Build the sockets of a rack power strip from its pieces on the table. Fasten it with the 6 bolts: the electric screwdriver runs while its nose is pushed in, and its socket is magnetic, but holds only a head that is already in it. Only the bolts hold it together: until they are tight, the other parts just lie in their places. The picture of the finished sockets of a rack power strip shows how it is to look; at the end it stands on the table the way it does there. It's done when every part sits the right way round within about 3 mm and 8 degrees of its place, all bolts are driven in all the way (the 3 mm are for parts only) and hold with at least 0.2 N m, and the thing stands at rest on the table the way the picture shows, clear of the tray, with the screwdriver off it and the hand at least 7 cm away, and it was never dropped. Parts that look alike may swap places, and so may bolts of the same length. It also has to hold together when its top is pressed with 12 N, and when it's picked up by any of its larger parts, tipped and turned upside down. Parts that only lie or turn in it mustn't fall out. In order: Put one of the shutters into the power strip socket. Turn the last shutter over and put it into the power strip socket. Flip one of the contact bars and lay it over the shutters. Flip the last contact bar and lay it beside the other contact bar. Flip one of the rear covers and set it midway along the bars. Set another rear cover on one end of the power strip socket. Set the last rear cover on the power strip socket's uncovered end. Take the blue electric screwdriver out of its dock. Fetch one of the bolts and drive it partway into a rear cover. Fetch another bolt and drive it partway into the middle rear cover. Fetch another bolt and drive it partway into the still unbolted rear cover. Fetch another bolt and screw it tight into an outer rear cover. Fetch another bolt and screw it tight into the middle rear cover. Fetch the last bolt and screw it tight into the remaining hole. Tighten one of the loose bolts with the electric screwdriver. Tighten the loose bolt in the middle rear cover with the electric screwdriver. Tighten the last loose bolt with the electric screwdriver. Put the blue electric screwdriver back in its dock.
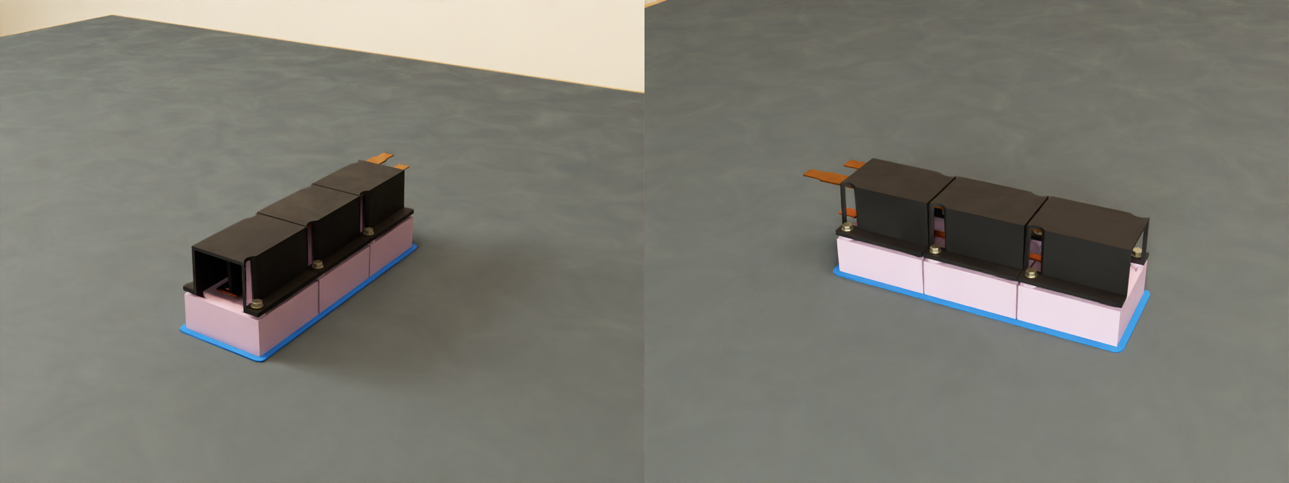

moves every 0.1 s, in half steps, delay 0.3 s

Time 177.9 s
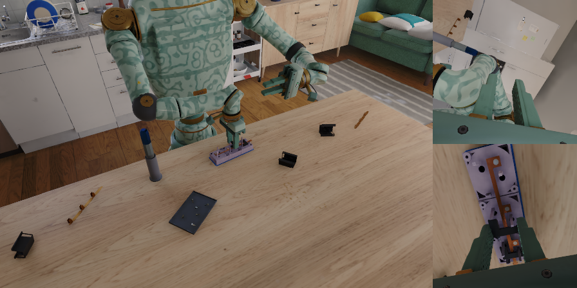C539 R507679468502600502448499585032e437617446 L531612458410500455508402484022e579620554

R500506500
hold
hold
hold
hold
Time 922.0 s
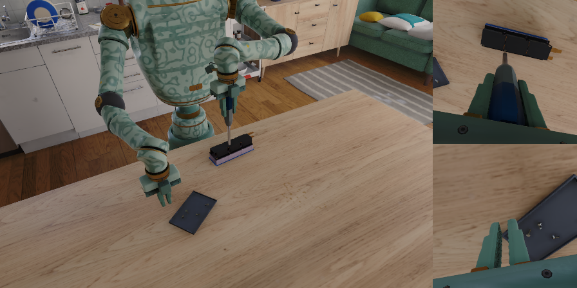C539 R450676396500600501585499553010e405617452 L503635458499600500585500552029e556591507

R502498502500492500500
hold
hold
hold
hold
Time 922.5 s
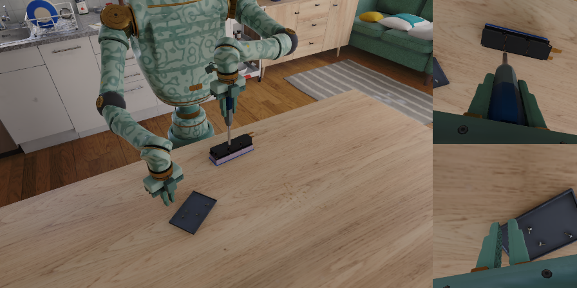C539 R452676396501600500573499568010e406617452 L503635458499600500585500552029e556591507

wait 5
B503503500
B508510500
B513516500
B516520500
B517521500
B515518499
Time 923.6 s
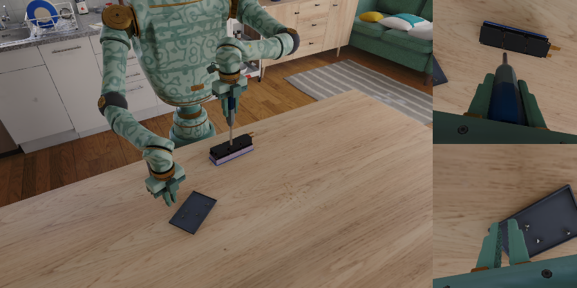C539 R455676395501600500573499568010e409617452 L506635457500600500586500552029e559591506

B510513499
hold
hold
hold
hold
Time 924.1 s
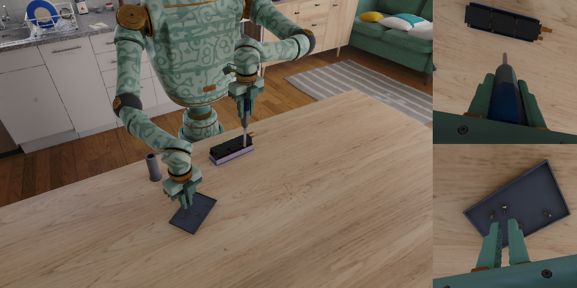C539 R467676393501600500573499568010e420617449 L518635454499600500586501552029e571591504

hold
hold
hold
hold
hold
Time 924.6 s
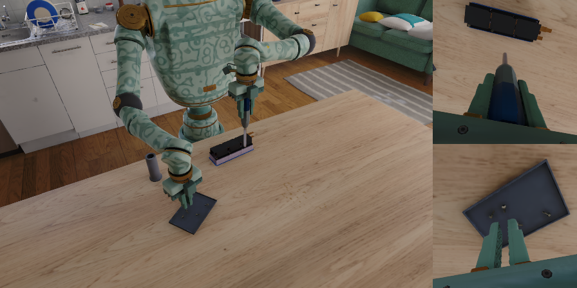C539 R467676393501600500573499568010e421617449 L517635455499600500586501552029e571591504

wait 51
R500506502500502500500
R498518502500506500500
R498532502500512500500
R500540500500516500500
R500538502498512500500
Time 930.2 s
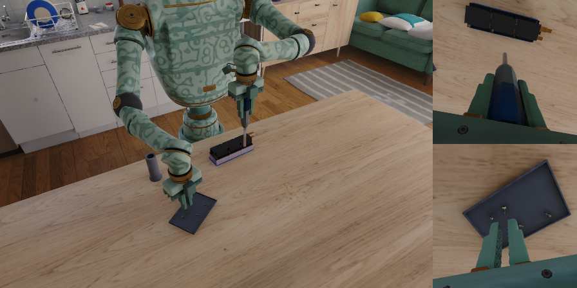C539 R466677393501600500574499567010e421617449 L517635455499600500586500552029e571591504

R500528502498506500500
R500518500
R502508500
R502502500
hold
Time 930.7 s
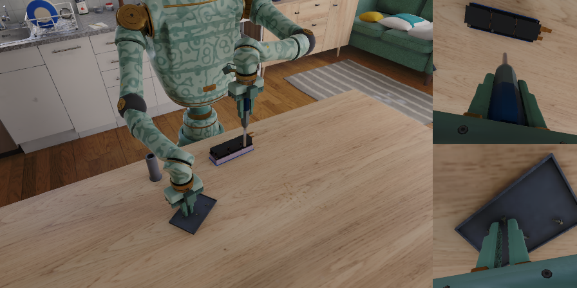C539 R466686393501600500580499560010e424619451 L517635455499600500586500552029e571591504

R498500500
R498500502500500500503
R498500502500500500503
R500498500500500500503
R500498500500500500494
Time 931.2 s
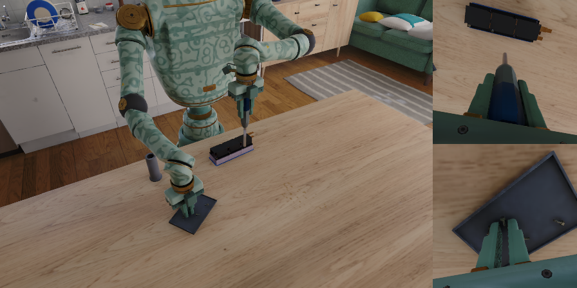C539 R466687393501600500580499560010e424619451 L517635455499600500586500552029e571591504

hold
hold
hold
R500498502500500500495
hold
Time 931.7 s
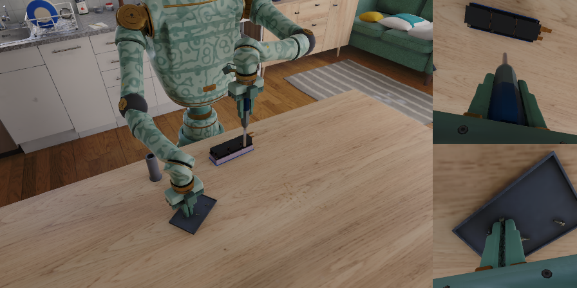C539 R466687393501600500580499560004e425619451 L517635455499600500586500552029e571591504

hold
hold
hold
hold
hold
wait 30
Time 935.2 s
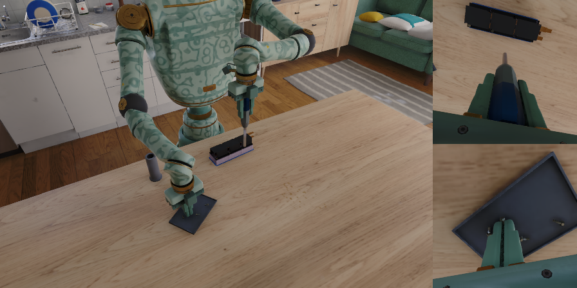C539 R466687393501600500580499560002e424619451 L517635455499600500586500552029e571591504

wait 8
R498492500 L498494502
R498476500 L498486502
R502458504502504500500 L496476502
R510444514510508500500 L494468504
R517448526518514498500 L492464504
R521470536524518497500 L490464502
R525486541528522497500 L490464502
R525490543530522497500 L490464504
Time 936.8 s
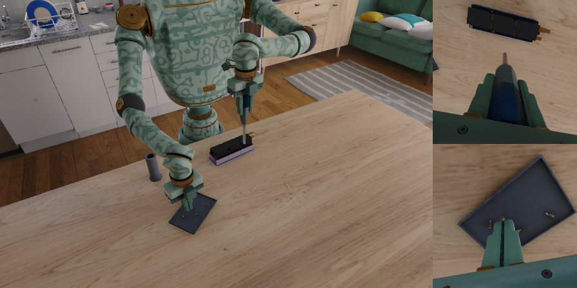C539 R467679394501600503582498557002e423618450 L516631455499600500586500552029e571588503

R525490543530522497500 L492464506
R527490543528522495500 L492468506
R525490543528522495500 L494480504
R525492543530522497500 L496494502
R527490541530522497500 L500502502
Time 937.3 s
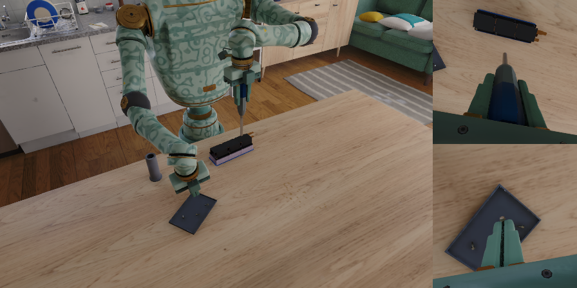C539 R473675405506596527591483538002e428616449 L514622456499600500586500552029e571580501

R527490541528524497500
R529490541528524495500
R527490543528522495500
R527490541528522495500
R525490539530522497500
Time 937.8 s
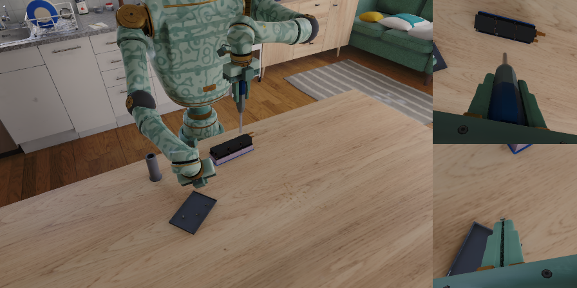C539 R481672416517586548596474512002e432616449 L514620456499600500586500552029e571578500

R527488541530522497500
R527486541528522495500
R527486539528524495500
R527488537530524497500
R529488537530522495500
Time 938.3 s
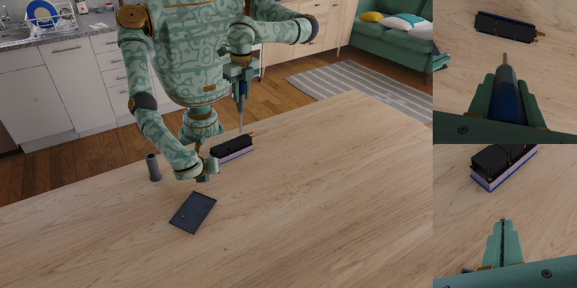C539 R488670427531570564595472484002e432618451 L513620456499600500586500552029e571578500

R527490537528522495500
R527488535528524495500
R527488535528524495500
R527488535528522495500
R525488535528522497500
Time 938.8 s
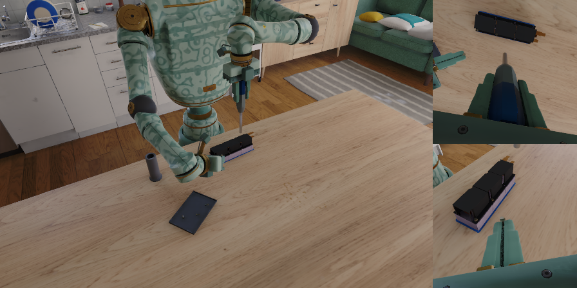C539 R496667438548551572588477458002e430624456 L514620456499600500586500552029e571578500

R527488537528522497500
R527488535528524495500
R531492535526522495500
R539500541524518495500e507530548
R541504541516512498500
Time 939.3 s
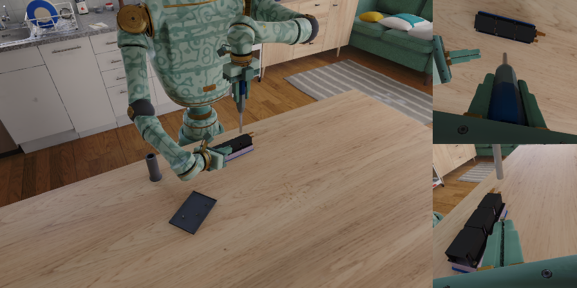C539 R503664447564530570576489435002e425632464 L513620456499600500586500552029e571578500

R533506531
R520504518
L498498500
hold
hold
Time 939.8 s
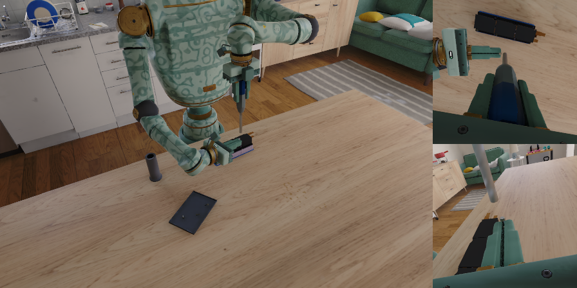C539 R513663457574517565566499425002e427638474 L514620456499600500586500552029e571578500

hold
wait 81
L500500500500504500500
L502504498500512500500
L502510498500520500500
L502514498500526500500
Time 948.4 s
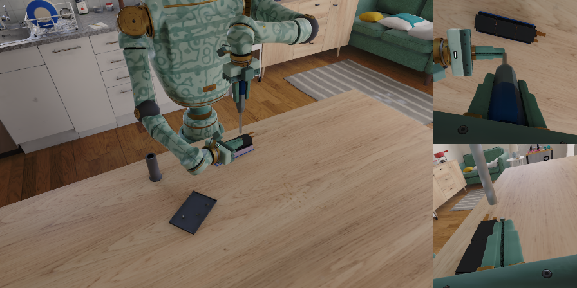C539 R514664457574517565566499425002e427639475 L513620456499600500586500551029e571578500

L500514498500522500500
L500514498500514500500
L500510500
R500498502 L500506500498502500500
hold
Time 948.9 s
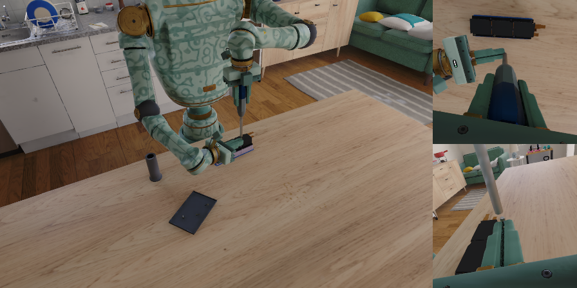C539 R514664457574517565566499425002e427639475 L514624455499600501594500535029e570583501

hold
hold
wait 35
L498500502500504500500e496512500
L498500502500514500500
L498500502498522500500
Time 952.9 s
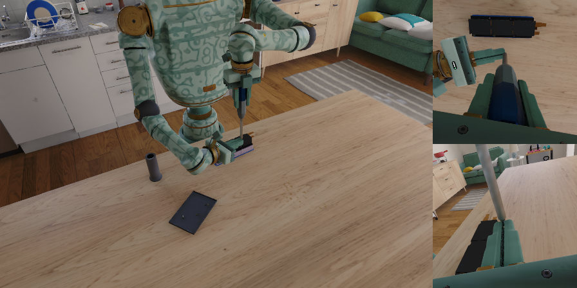C539 R514664458574517565566499425002e427639475 L514626455499600500594501534029e570585501

L498498500498522502500
R500498500502500498500 L500500500500522500500
L500500500500524500500
L500498502500524502500
L502498502500522500500
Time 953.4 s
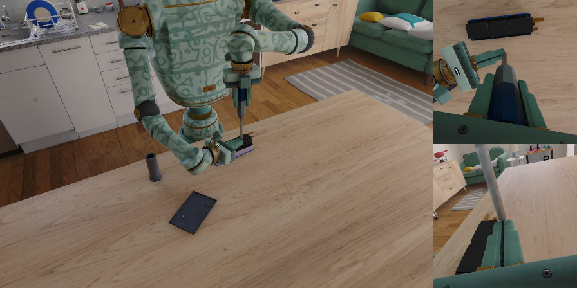C539 R514664458574517565566499425002e427639475 L513626455499600500598501519029e569587501

hold
L500498502500494500500
L498498502500478500500
L498496502500470500500
L500496500500468500500
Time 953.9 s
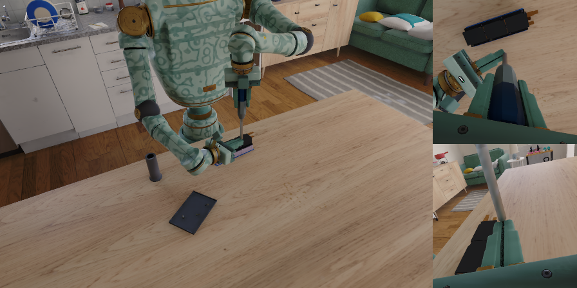C539 R514664457574516565566499425002e427639475 L513626455499600500600501503029e568589501

L500498500500468500500
L500498500500476500500
L498498500500494500500
L498498500500506500500
hold
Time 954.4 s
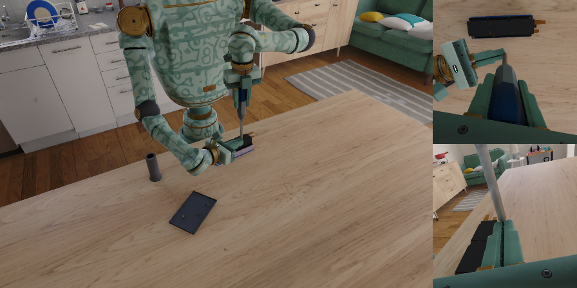C539 R514664457574516565566499425001e427639475 L514626455499600500596501530029e569586501

L500498502
hold
hold
hold
hold
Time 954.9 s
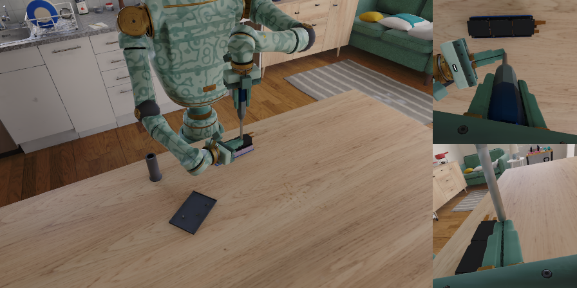C539 R514664457574516565566499425001e427639475 L514626455499600500596501529029e569586501

hold
hold
hold
hold
hold
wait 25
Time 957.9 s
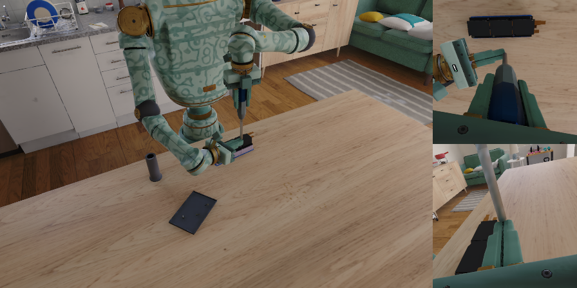C539 R514664457574516565566499425001e427639475 L514626455499600500596501529029e569586501

hold
hold
hold
hold
hold
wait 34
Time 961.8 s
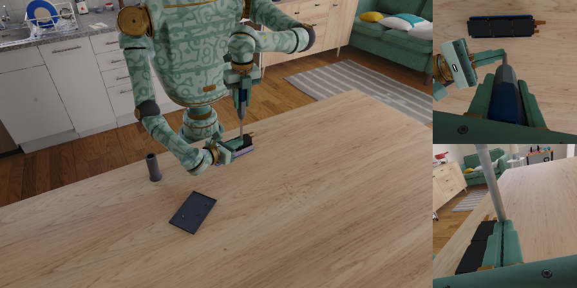C539 R514664457574516565566499425001e427639475 L514626455499600500596501529029e569586501

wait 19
R500500502500500500514
R500500502500500500509
hold
hold
R494498496 L500494500
R484494488 L498490500
R470492481496504504500 L498488504500498500500
R454494479494506510500 L500492512500494500500
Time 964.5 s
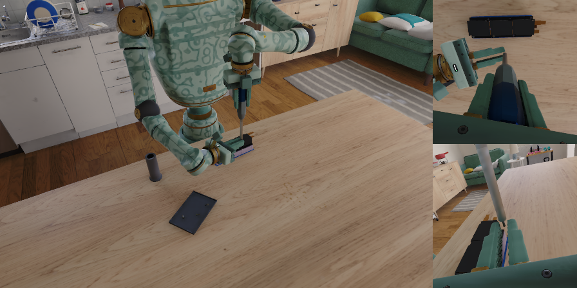C539 R514664458574516565566499425009e428639475 L513626455499600500596501529029e569586501

R446500487490510514500 L502500520500488500500
R450506503486514520500e435512529 L505510524500486500500
R456508515485516524500 L505516524500484500500
R456508519485516524500 L505518524500482500500
R456508521485516524500 L503518526502484500500e510516512
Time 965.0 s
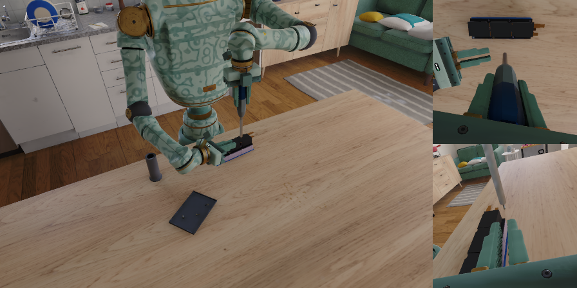C539 R504663453576524560562500422009e418639474 L514625457499600500594501533029e571584502

R456510521485518524500 L503518526502484500500
R466512521484516520500 L502518522500486500500
R491518522490510514500 L502522518500490500500
R508522520494506510500 L500522512500494500500
R514518514 L500518504
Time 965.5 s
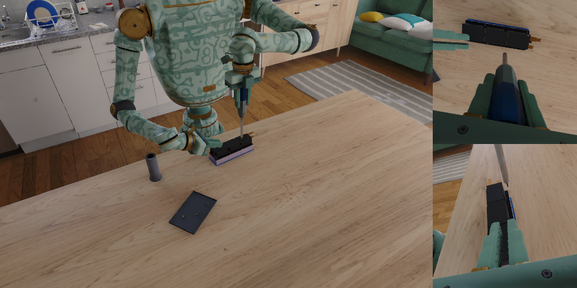C539 R493666458576550542549501413009e400640485 L515631463499600500588501547029e574588505

R512510508 L500512502
R506504502
Re508502504
hold
hold
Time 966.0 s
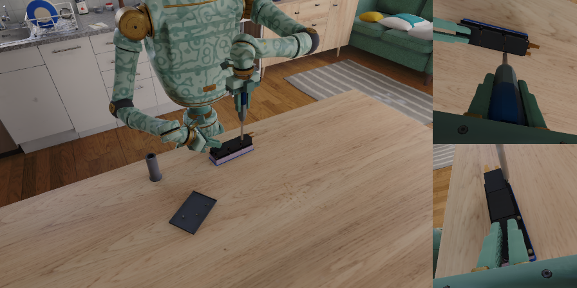C539 R493670462574558535544500410009e399642489 L515636466499600500586501552029e575592507

hold
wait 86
L500500500
L500504498
L500508498
L500510500
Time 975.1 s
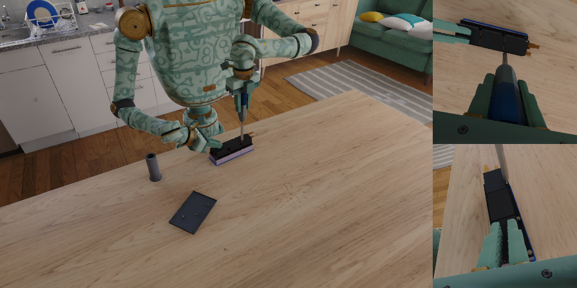C539 R494670462574558535544500410009e399642490 L516636466499600500586501552029e575592507

L500510500
L500508500
L500508502
L500508502
L500508502
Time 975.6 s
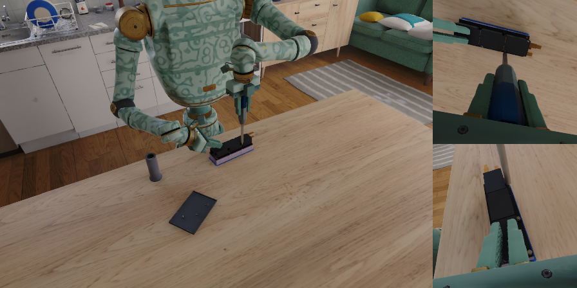C539 R494670462574558535544499410009e399642490 L516639465499600500586501552029e575594508

L498508502
L498508502
L498506502
L500504502
L500502500
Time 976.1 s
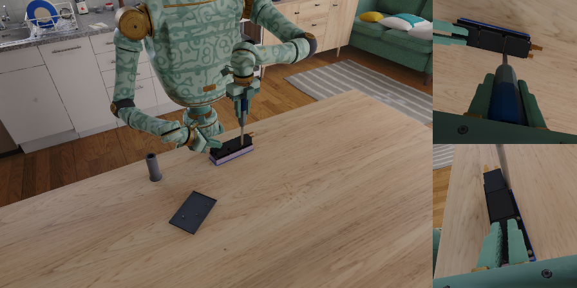C539 R494670462574558535544500410009e399642490 L515642466499600500586501552029e575596509

L500500500
L498500500
L498500502
L498500502
L500502502
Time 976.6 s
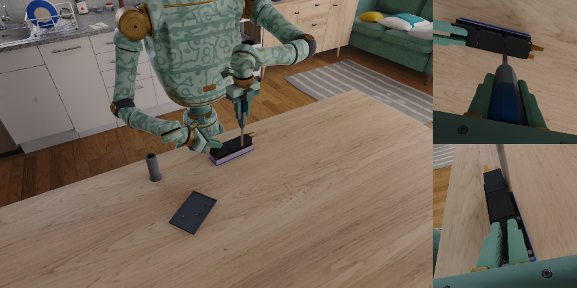C539 R494670462574558535544500410009e399642490 L515644465499600500586501552029e574597509

hold
L502500500
hold
L500500500
hold
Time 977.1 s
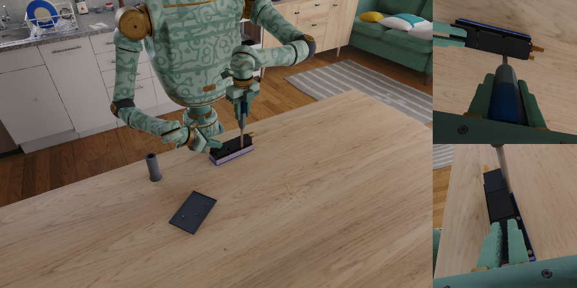C539 R494670462574558535544500410009e399642490 L515645466499600500586501552029e574598509

L498500500
L498500500
L500500502
L500502502
hold
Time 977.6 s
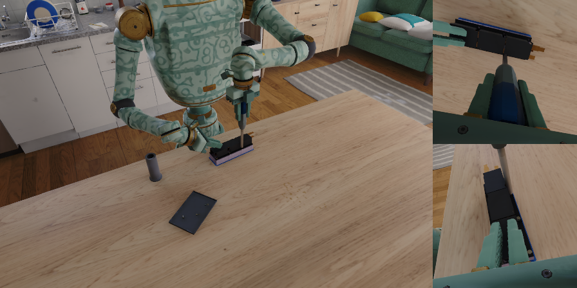C539 R494670462574558535544500410009e399642490 L515645465499600500586501552029e574599509

L500498500
hold
hold
hold
hold
hold
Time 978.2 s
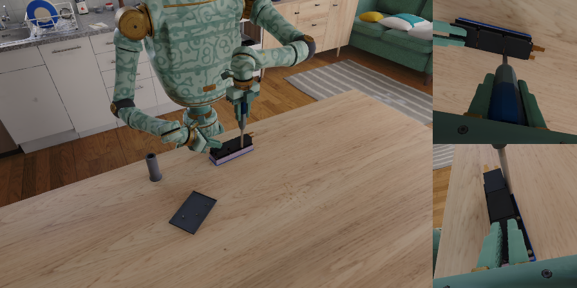C539 R494670462574558535544500410009e399642490 L515645465499600500586501552029e574599509

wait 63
L500494502
hold
L500494500
hold
L500498500
L498500500
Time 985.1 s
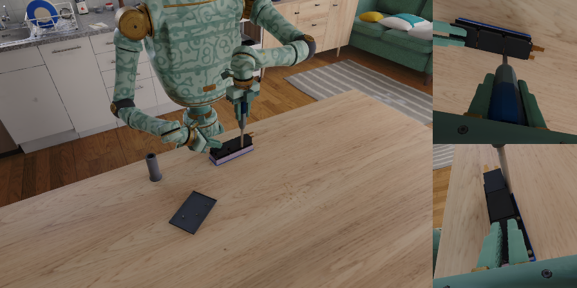C539 R494670462574558535544500410009e399642490 L516645466499600500586501552029e574598509

L498502502
hold
L500500502
L500498500
hold
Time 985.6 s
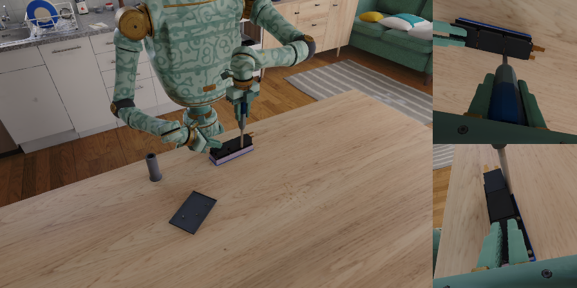C539 R494670462574558535544500410009e399642490 L515645465499600500586501552029e574598509

hold
hold
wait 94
L498500500
hold
L496500500
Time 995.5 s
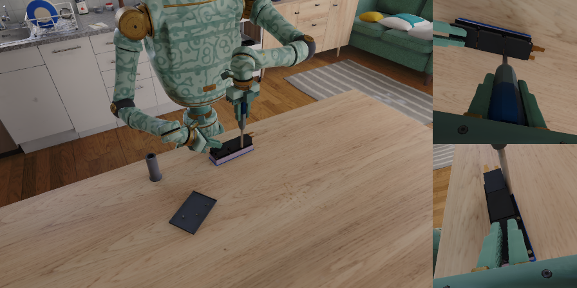C539 R494670462574558535544500410009e399642490 L515645465499600500586501552029e574598509

hold
L498500500
L502500500
L502504502
L502508502
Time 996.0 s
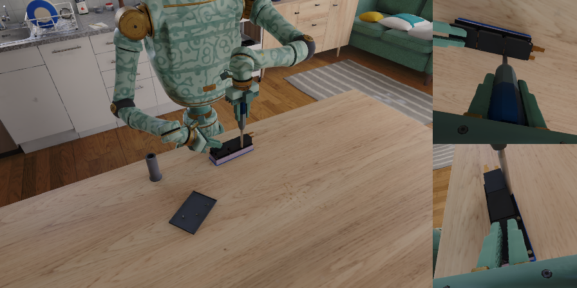C539 R494670462574558535544499410009e399642490 L515645465500600501586500552029e574598509

L500510502
L500510500
hold
hold
hold
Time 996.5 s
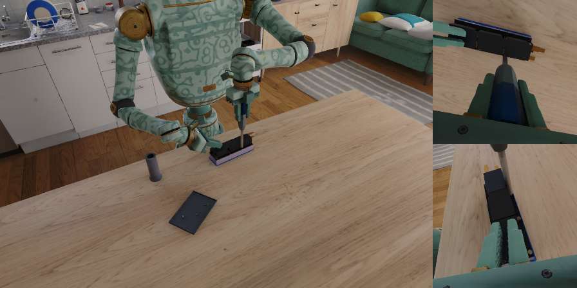C539 R494670462574558535544499410009e399642490 L515646466499600500586501552029e574599509

hold
hold
hold
hold
hold
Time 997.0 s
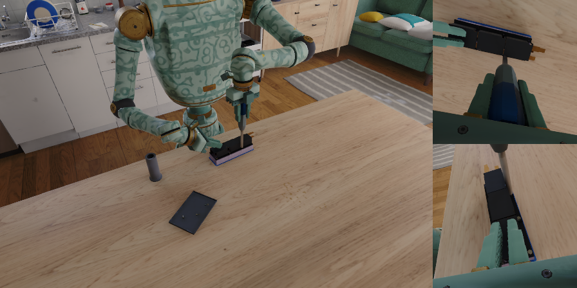C539 R494670462574558535544499410009e399642490 L515646466499600500586501552029e574599509

hold
hold
R500500500
R500506500
R500510500
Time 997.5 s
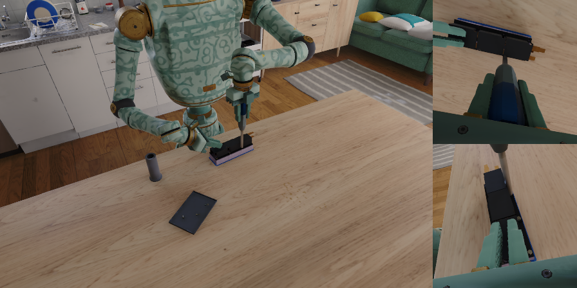C539 R494670462574558535544499410009e399642490 L515646466499600500586501552029e574599509

R500510500
R500508500
R500506500 L500502500
R498508500 L500496500
L500496500
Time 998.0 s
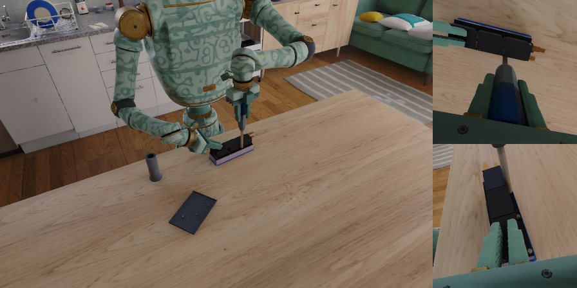C539 R494672462574558535544499410009e400642490 L515646466499600500586501552029e574599509

hold
hold
hold
hold
hold
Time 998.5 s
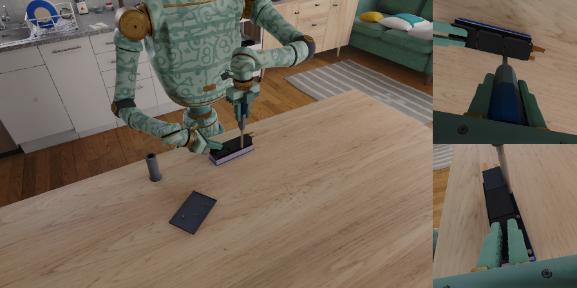C539 R494672462574557536544499410009e400642490 L515646466499600500586501552029e574599509

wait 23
L500498500
L500496500
L500492500
L500486498
L500482498
L500482498
R494504498 L500482500
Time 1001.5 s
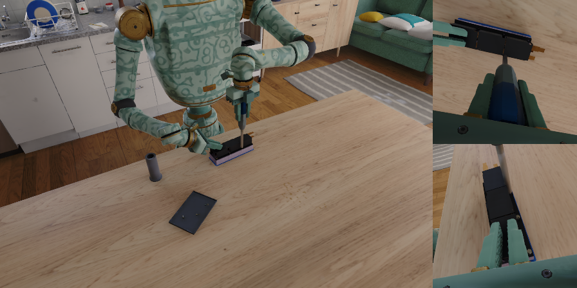C539 R494672462574557536544499410009e400642490 L515645466499600500586501552029e574599509

R488494494 L500480500
R480482486498500504500 L498476498
R473472475496502508500 L498470500
R473478459494502516500 L498472502
R481494442493504524500e503480450 L500476502
